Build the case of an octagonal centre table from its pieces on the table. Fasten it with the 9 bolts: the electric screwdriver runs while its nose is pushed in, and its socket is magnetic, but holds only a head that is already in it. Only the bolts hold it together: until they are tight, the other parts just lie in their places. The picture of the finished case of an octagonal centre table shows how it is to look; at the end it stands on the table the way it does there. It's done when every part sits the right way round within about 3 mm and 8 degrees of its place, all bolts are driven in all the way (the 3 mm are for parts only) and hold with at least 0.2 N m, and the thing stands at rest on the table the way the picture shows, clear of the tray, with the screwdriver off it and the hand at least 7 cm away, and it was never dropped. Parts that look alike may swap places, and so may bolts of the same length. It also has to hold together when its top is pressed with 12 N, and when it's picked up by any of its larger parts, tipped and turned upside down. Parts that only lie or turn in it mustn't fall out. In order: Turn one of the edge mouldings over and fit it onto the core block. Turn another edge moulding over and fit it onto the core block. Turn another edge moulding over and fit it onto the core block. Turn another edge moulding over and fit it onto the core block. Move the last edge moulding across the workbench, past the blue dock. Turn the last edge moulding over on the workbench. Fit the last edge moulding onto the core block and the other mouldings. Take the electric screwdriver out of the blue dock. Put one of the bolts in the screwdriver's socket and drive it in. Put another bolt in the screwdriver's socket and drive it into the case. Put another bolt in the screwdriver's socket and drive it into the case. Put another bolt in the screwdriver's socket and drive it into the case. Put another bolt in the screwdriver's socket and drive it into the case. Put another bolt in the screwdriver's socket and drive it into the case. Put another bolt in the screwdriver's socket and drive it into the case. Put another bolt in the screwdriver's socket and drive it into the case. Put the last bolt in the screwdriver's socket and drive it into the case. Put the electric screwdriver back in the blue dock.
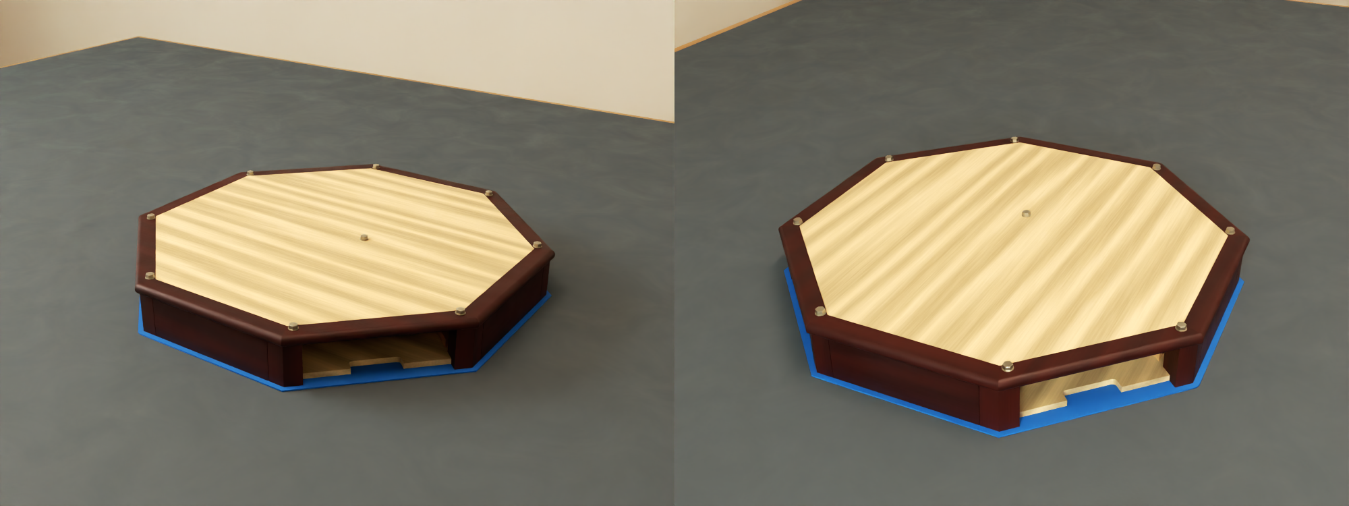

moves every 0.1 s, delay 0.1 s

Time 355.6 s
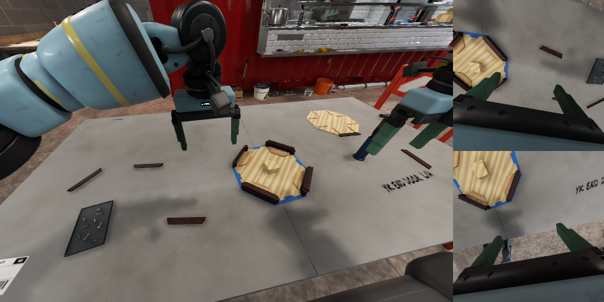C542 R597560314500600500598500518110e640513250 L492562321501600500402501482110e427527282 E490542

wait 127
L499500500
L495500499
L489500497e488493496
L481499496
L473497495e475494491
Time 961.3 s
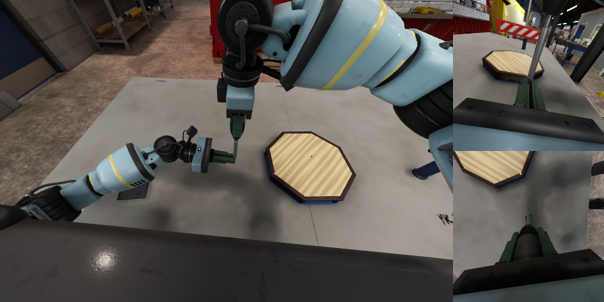C554 R509572317500600501491501400037e581533294 L509607317599515493493499400015e395596272 E505554

hold
R500496500 L496501499500500500504
R501493500e501491498 L492501499499500501500
R504490503 L485500499496499503500e487490498
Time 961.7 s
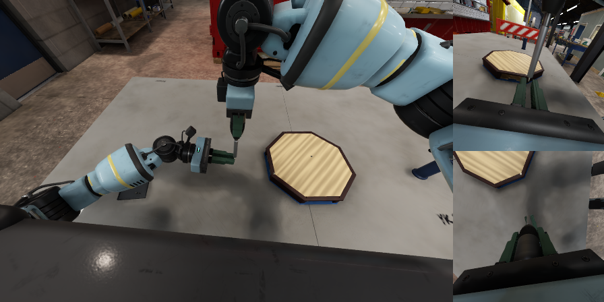C554 R509572317500600501491501400037e581532294 L507609317599515493493499400011e394596271 E505554

R510489507e506491497 L477499498491498507500
R517491512 L470500496485496512500e471475499
R523489519e514493496 L463495497482493516500
R530497523 L457502492476490520500e464458496
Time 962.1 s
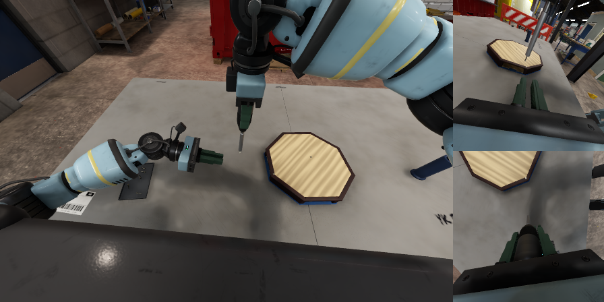C554 R516567322500600500491500400037e585528292 L494607315595530494502477403011e382583270 E505554

R534491527e518487492 L451496493473487522500
R537498529 L448500492471485524500
R540504530 L447506491471482525500
R540506530 L447506491474479525500
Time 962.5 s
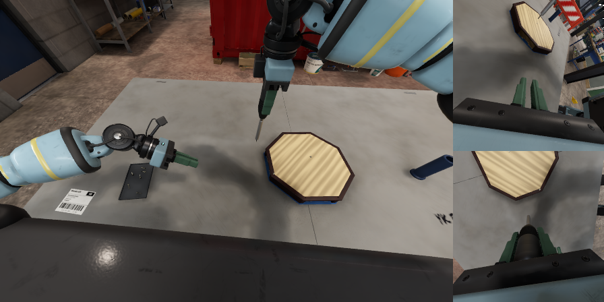C554 R532568336500600500491500400037e593529290 L472609313580560496536446424011e369564266 E505554

R540506531 L447506491476476525500
R539509531 L446507492477474525500
R539510530 L445508493480472525500
R538512528 L445510494483470525500
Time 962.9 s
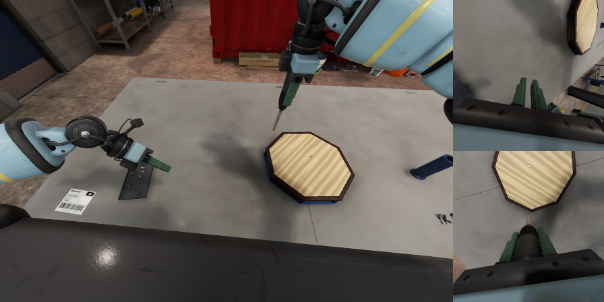C554 R550572349500600500491500400037e596531289 L448612309554584498579448467011e363554257 E505554

R537515527 L445511493486469524500
R533519524 L446513492488468524500
R527521521 L449515493491468523500
R519521516 L456516495494471520500
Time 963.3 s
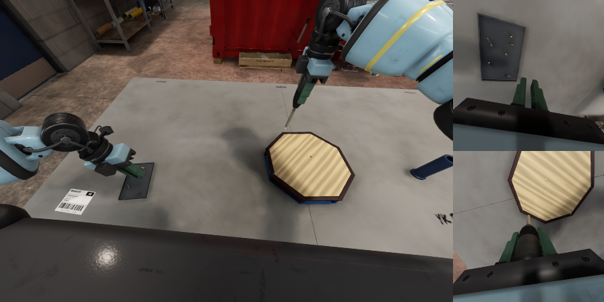C554 R565581360499600500491500400037e596535290 L424617305522597500596478518011e360551251 E505554

R513519511 L464515495496475517500
R507513507 L473512496498482513500
R502508503 L482508497499488509500
R500503501 L490505498500493506500
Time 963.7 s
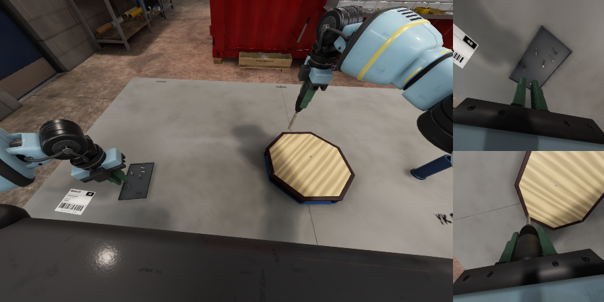C554 R569587363500600500491500400037e594539290 L412623303503600499589498546011e359551249 E505554

L496502499500497503500
hold
hold
hold
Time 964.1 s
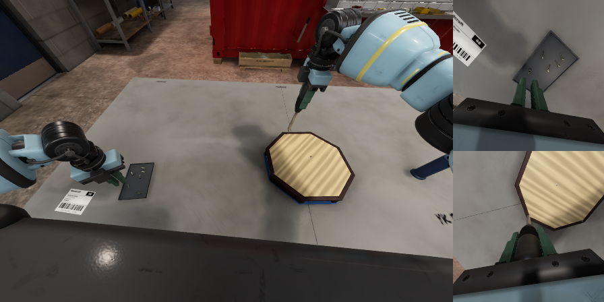C554 R569588363500600500491500400037e594539290 L411623303500600499587500549011e359551249 E505554

hold
hold
hold
hold
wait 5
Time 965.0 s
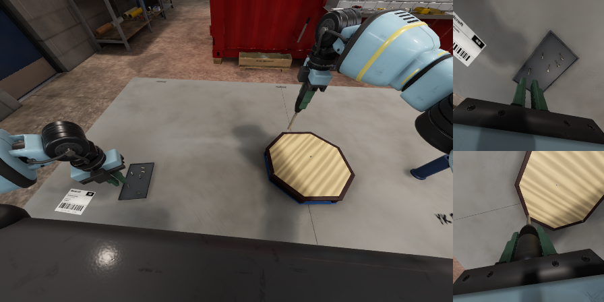C554 R569588363500600500491500400037e594539290 L411623303500600499587500549011e359551249 E505554

hold
hold
hold
hold
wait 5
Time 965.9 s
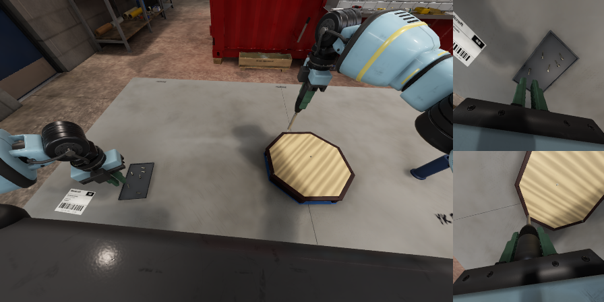C554 R569588363500600500491500400037e594539290 L411623303500600499587500549011e359551249 E505554

hold
hold
hold
hold
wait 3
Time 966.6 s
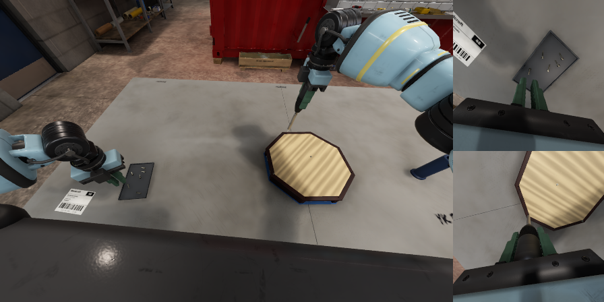C554 R569588363500600500491500400037e594539290 L411623303500600499587500549011e359551249 E505554

hold
hold
hold
hold
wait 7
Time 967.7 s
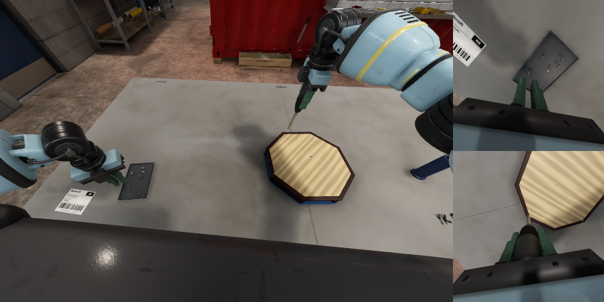C554 R569588363500600500491500400037e594539290 L411623303500600499587500549011e359551249 E505554

hold
hold
hold
hold
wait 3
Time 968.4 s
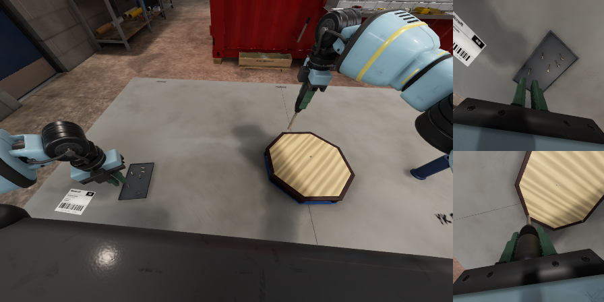C554 R569588363500600500491500400037e594539290 L411623303500600499587500549011e359551249 E505554

hold
hold
hold
hold
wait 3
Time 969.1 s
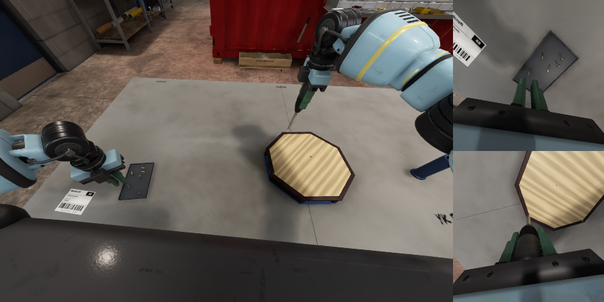C554 R569588363500600500491500400037e594539290 L411623303500600499587500549011e359551249 E505554

hold
hold
hold
hold
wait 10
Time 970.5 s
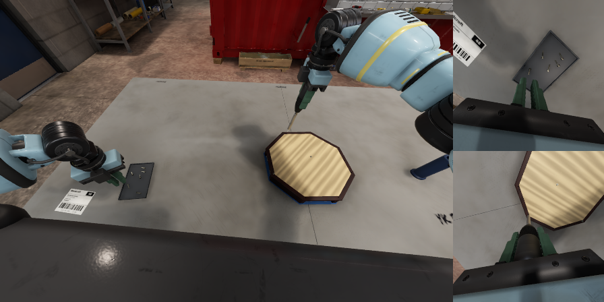C554 R569588363500600500491500400037e594539290 L411623303500600499587500549011e359551249 E505554

hold
hold
hold
hold
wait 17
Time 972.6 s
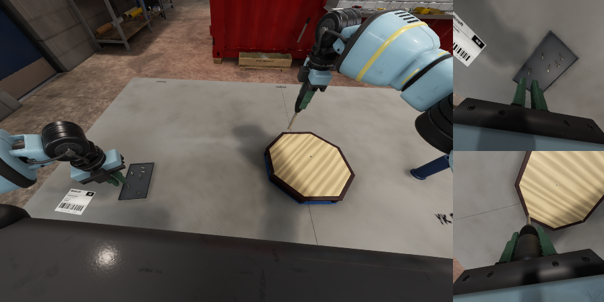C554 R569588363500600500491500400037e594539290 L411623303500600499587500549011e359551249 E505554

hold
hold
hold
hold
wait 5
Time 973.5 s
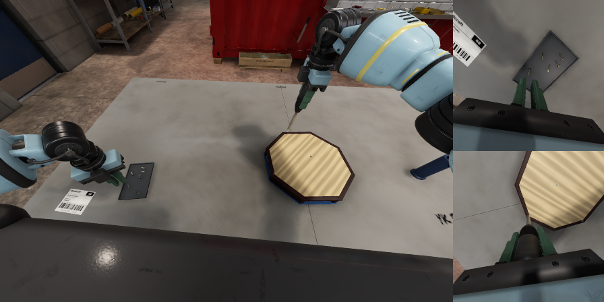C554 R569588363500600500491500400037e594539290 L411623303500600499587500549011e359551249 E505554

hold
hold
R499500500 L500503500
R498501500 L501509499
R497503500 L501517499
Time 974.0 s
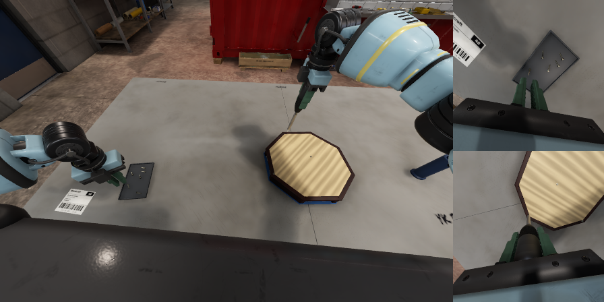C554 R569588363500600500491500400037e594539290 L411625303500600499587500549011e359552250 E505554

R496505500 L500523499500499500500
R496506501 L500523498
R498504500 L501518499
R500503500 L501512500
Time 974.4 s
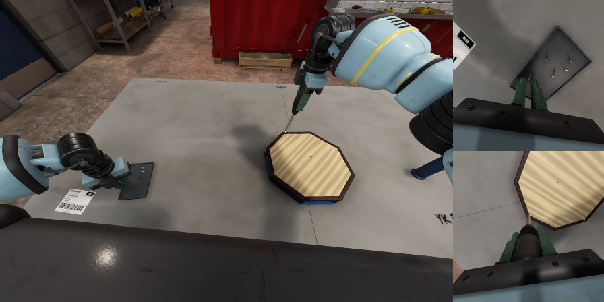C554 R567591364500600500492500400037e593540291 L412634303500600499587500549011e360555251 E505554

R500502500 L500506500
hold
hold
L500500500500500500489
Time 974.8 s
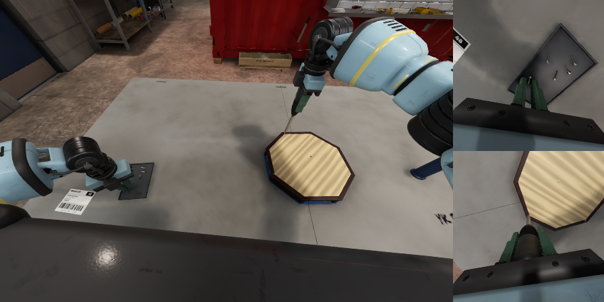C554 R567592364500600500491500400037e593541291 L412636303500600499587500549011e361555251 E505554

hold
hold
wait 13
R500500500
R500501500
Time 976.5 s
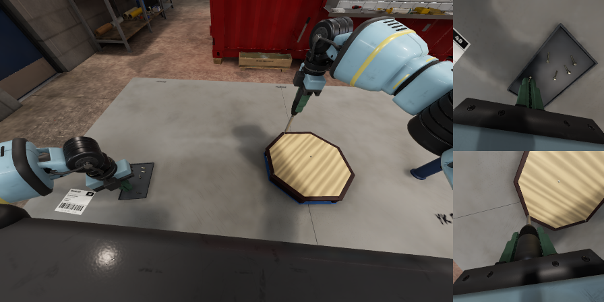C554 R567592364500600500491500400037e593541291 L412636303500600499587500549001e361555252 E505554

R500502500
R500502500
R500502500
R501501499
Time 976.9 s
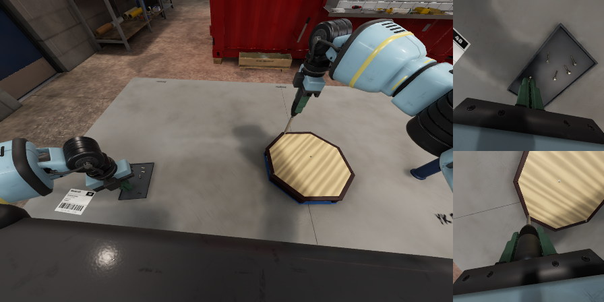C554 R567593364500600500491500400037e593541291 L412636303500600499587500549001e361555252 E505554

R501500499
R500500500
hold
hold
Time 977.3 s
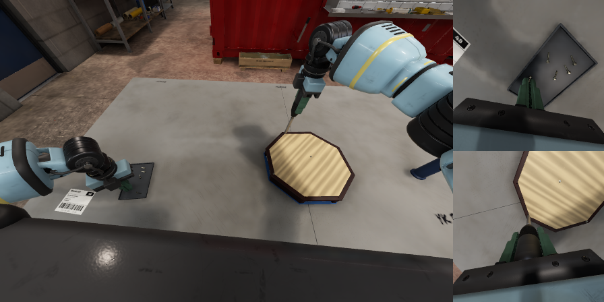C554 R567594364500600500491500400037e593542291 L412636303500600499587500549001e361555252 E505554

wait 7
R500501500
R500503500
R500504500
R500505500
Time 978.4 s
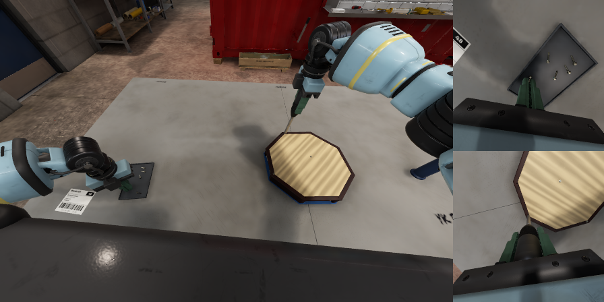C554 R567594364500600500491500400037e593542291 L412636303500600499587500549001e361555252 E505554

R500505500
R500505500
R500505500
R500505500
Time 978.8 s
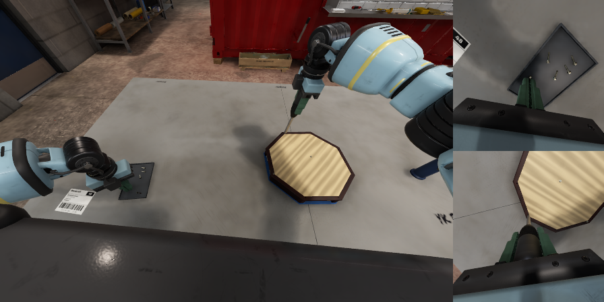C554 R567594364500600500491500400037e593542291 L412636303500600499587500549001e361555252 E505554

R500505500
R500506500
hold
hold
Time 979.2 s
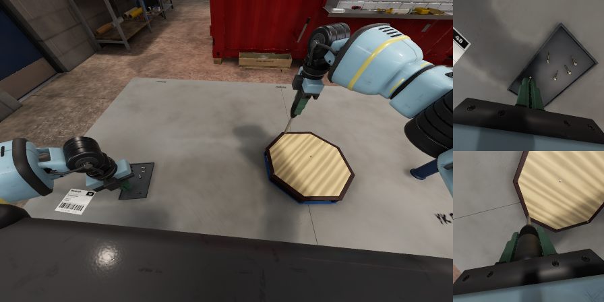C554 R567595364500600500491500400037e593542291 L412636303500600499587500549001e361555252 E505554

R500505499
R500506499
hold
R501506500
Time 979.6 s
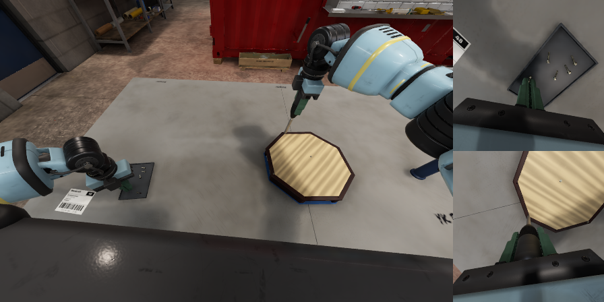C554 R567595364500600501491501400037e594542291 L412636303500600499587500549001e361555252 E505554

hold
hold
R500506500
hold
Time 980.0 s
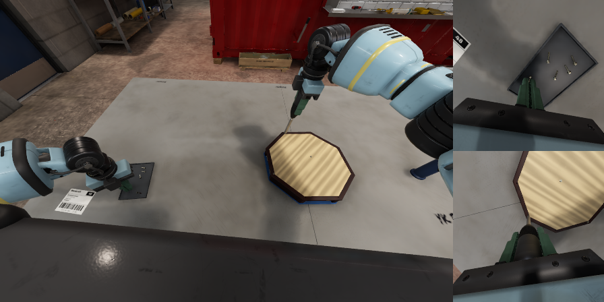C554 R567595364500600501491501400037e594542291 L412636303500600499587500549001e361555252 E505554

hold
R500506500
hold
hold
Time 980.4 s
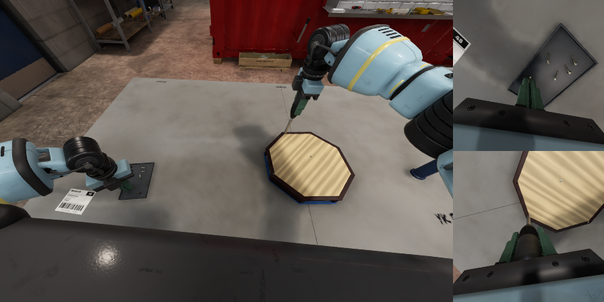C554 R567595364500600501491501400037e593543291 L412636303500600499587500549001e361555252 E505554

R500506500
hold
hold
R500506500
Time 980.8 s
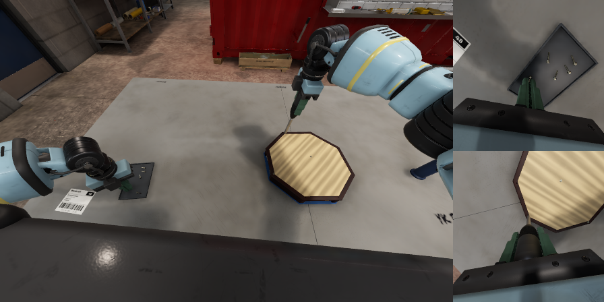C554 R567595364500600500491500400037e593543291 L412636303500600499587500549001e361555252 E505554

hold
hold
R500506500
hold
